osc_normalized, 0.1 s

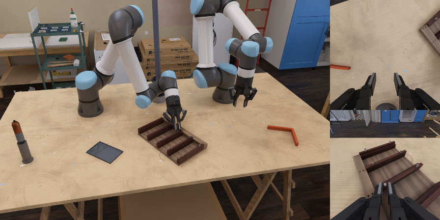R 382 25 823, 76 0 -64, 0 -100 0, 11. L 430 330 951, 0 0 -100, -26 -97 0, 40. Camera 1469 -268 1615, -83 18 -53, 20 98 1

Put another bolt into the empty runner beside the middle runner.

[-0.014, -0.004, 0.037, 0.000, 0.000, 0.000, 0.76, 0.000, 0.000, 0.000, 0.000, 0.000, 0.000, 0.06]
